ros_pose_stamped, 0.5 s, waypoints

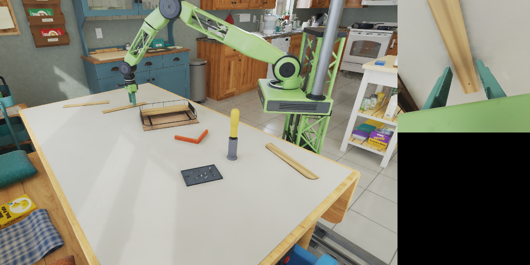R 998 -101 20, 0 -1 -100, 63 -77 1, 53. Base. Camera 377 1371 600, 10 -88 -47, -99 -11 -1
pose: {position: {x: 0.9978, y: -0.1008, z: 0.0197}, orientation: {x: 0.941, y: 0.337, z: 0.000, w: 0.006}}
gripper: {position: 0.0528}
base: {forward: 0.0000, left: 0.0000, turn_left: 0.000}

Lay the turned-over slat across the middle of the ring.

pose: {position: {x: 0.9977, y: -0.0998, z: 0.0052}, orientation: {x: 0.940, y: 0.341, z: 0.000, w: 0.006}}
gripper: {position: 0.0672}
